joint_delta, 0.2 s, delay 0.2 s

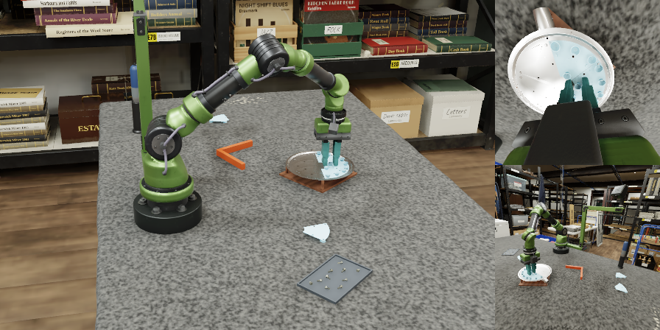R joints 8 48 39 84 -52 69 -62, 473 142 809, 0 -1 -100, 99 -15 0, 19. Camera -90 -1337 1534, 19 88 -43, 98 -21 1

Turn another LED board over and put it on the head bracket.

R501480509491512528486500
